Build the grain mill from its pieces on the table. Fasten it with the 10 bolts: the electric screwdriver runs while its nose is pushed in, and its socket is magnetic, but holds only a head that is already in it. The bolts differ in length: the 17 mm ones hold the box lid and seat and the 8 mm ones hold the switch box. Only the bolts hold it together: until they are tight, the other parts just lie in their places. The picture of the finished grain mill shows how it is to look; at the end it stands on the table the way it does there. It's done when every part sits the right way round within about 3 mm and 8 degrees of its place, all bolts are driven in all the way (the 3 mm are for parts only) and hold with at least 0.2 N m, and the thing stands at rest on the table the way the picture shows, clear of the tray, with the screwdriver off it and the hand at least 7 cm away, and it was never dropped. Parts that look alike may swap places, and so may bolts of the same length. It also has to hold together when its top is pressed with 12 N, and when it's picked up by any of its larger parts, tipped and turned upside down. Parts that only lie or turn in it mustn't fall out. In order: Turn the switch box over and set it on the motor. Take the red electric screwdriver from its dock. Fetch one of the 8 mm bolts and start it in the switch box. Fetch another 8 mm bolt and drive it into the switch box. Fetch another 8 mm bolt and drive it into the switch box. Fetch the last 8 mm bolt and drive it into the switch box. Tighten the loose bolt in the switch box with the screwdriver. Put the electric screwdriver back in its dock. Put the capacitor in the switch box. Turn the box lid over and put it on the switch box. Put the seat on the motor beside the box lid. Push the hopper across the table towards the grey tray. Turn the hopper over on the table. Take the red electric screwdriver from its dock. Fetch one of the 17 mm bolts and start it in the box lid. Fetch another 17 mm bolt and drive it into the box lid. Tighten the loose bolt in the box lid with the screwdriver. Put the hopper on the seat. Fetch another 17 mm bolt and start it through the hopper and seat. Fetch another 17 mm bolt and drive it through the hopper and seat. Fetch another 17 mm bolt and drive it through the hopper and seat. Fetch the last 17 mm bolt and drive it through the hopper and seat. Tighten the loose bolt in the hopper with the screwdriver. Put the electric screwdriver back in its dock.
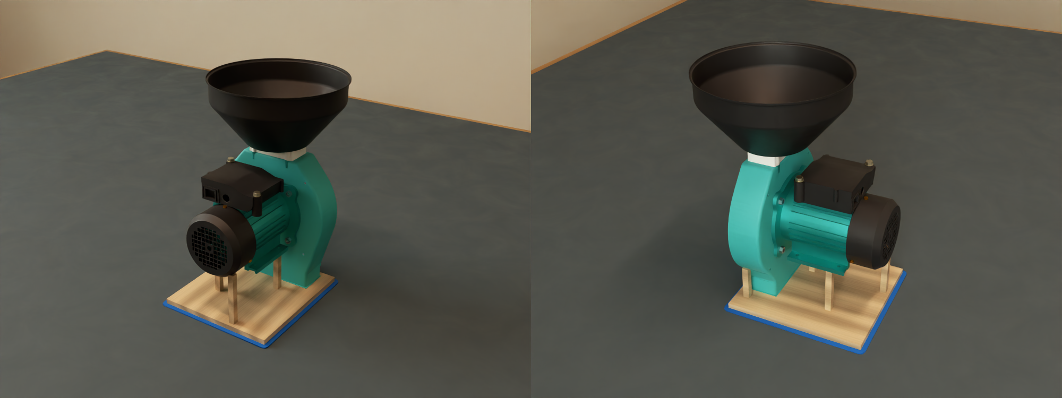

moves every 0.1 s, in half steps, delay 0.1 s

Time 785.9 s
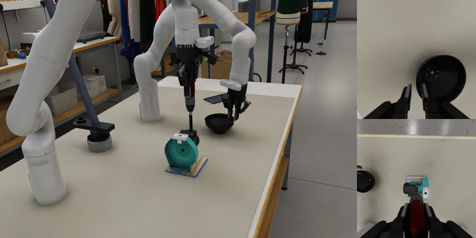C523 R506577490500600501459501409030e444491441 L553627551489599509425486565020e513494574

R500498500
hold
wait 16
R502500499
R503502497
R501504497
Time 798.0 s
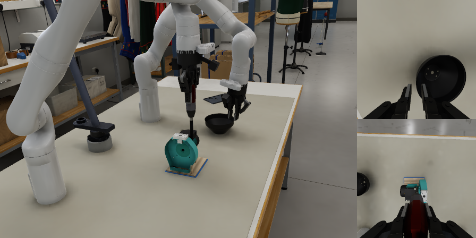C523 R506582488499600498459498409030e446492441 L553627551489599509425486565020e513494574

hold
hold
R503506507
hold
hold
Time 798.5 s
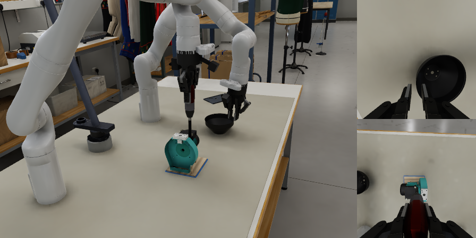C523 R506582489497600499459498409030e447492441 L553627551489599509425486565020e513494574

hold
hold
hold
hold
hold
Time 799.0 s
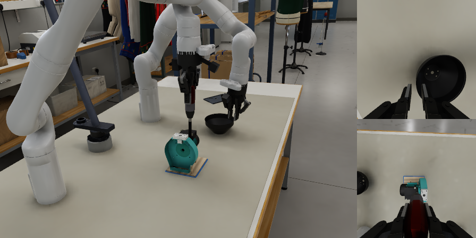C523 R506582489497600498459497409030e447493441 L553627551489599509425486565020e513494574

hold
hold
hold
hold
hold
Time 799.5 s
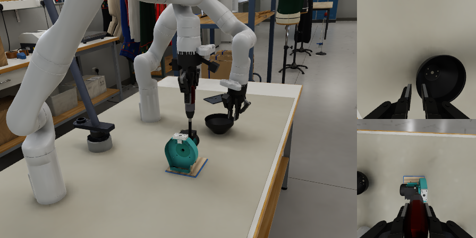C523 R506582489497600498459497409030e447493441 L553627551489599509425486565020e513494574

hold
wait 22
R506498504
R506494504
R506492504
R504488505
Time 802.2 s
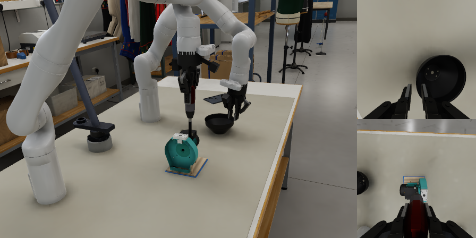C523 R506582488497600499459498409030e447493441 L553627551489599509425486565020e513494574

R505486506
hold
R507492506
hold
hold
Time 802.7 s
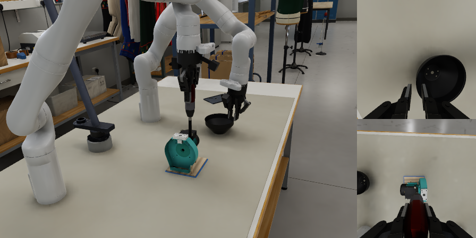C523 R506581489497600499459498409030e447492441 L553627551489599509425486565020e513494574

R504498505
R504500505
R506502504
R506504504
R506508504
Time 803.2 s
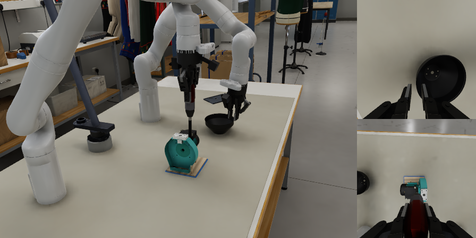C523 R506581489498600499459498409030e446492441 L553627551489599509425486565020e513494574

hold
R504506505
hold
hold
hold
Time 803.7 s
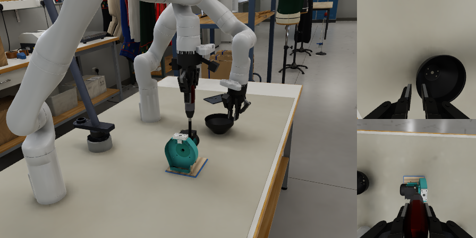C523 R506582488497600499459498409030e447493441 L553627551489599509425486565020e513494574

hold
hold
hold
hold
hold
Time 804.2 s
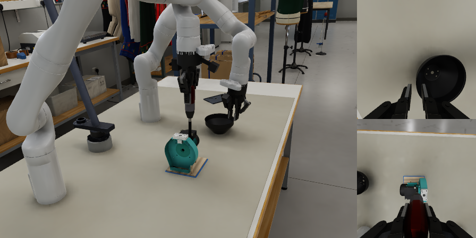C523 R506582488497600499459498409030e447493441 L553627551489599509425486565020e513494574

hold
hold
hold
hold
hold
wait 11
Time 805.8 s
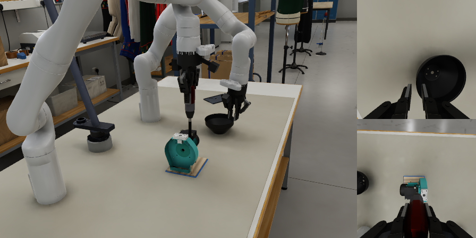C523 R506582488497600499459498409030e447492441 L553627551489599509425486565020e513494574

hold
hold
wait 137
R503500503
R501498502
R499496498
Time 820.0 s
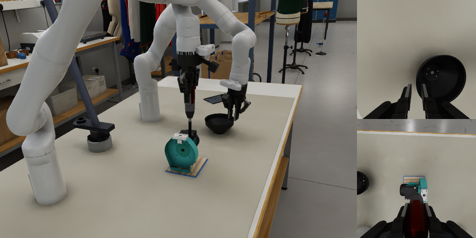C523 R506582488498600499459498409030e447492441 L553627551489599509425486565020e513494574

R498494496
R498490496
R497486499
R497484499
R499482498
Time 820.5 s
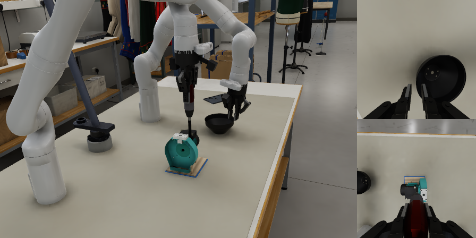C523 R505581488500600501459501409030e444491439 L553627551489599509425486565020e513494574

R500480500
R500480500
R501480502
R503480503
R504480505
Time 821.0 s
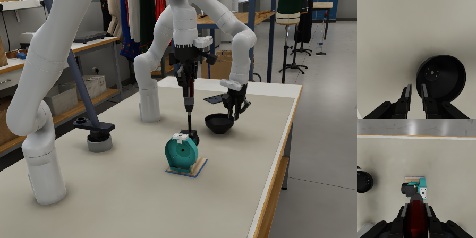C523 R505576488500600501459501409030e442490440 L553627551489599509425486565020e513494574

R506480504
R507482506
R505482506
Re506504499
R501494502
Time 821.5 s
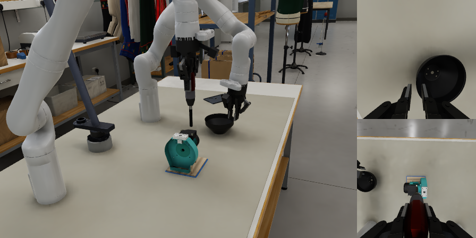C523 R506571489500600501459501409030e443490442 L553627551489599509425486565020e513494574

hold
hold
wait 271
R499498498
R493500490
R485500481
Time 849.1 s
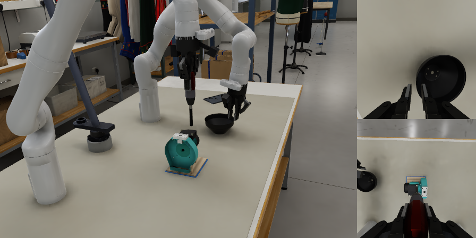C523 R506571489500600501459501409030e443490441 L553627551489599509425486565020e513494574

R480498474
R478496475
R481498478
R484498483
R491498489
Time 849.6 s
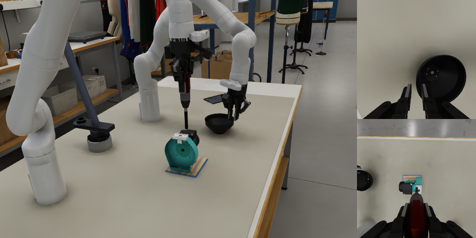C523 R502571483500600501459501409030e437487438 L553627551489599509425486565020e513494574

hold
hold
hold
hold
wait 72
R509502509
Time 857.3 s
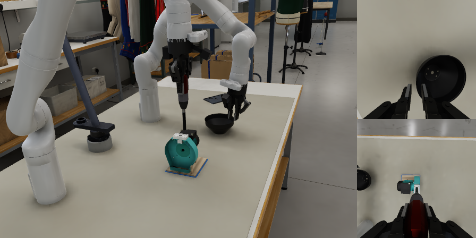C523 R500571482500600501459501409030e435487437 L553627551489599509425486565020e513494574

R518506520
R524510529
R524510529
R520512524
R514512516
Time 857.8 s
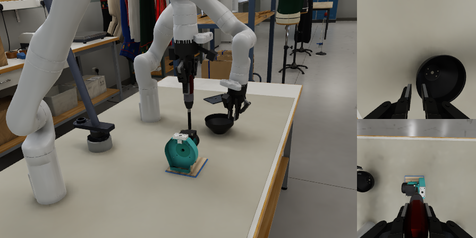C523 R505574488500600501459500409030e442489440 L553627551489599509425486565020e513494574

R508514507
R503512501
R500512500e503504492
R501508497
hold
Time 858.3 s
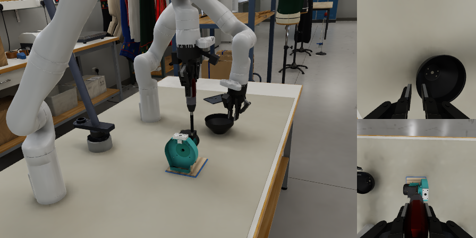C523 R507577489500600501459501409030e445491441 L553627551489599509425486565020e513494574

hold
R499498503
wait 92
R500500500
hold
R500502500
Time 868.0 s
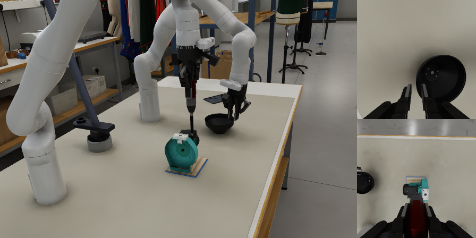C523 R507578489500600501459501409030e445491440 L553627551489599509425486565020e513494574

R500502500
R500502500
R500502500
hold
hold
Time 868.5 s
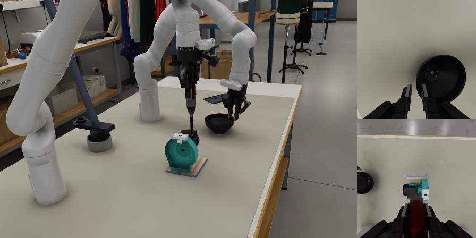C523 R507579489500600501459501409030e445492440 L553627551489599509425486565020e513494574

hold
hold
hold
hold
hold
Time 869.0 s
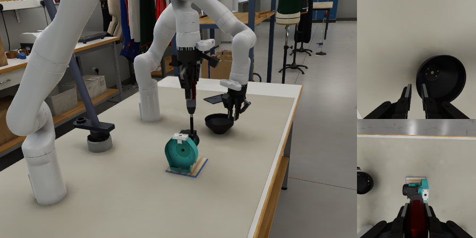C523 R507579489500600500459500409030e445492440 L553627551489599509425486565020e513494574

hold
hold
hold
hold
hold
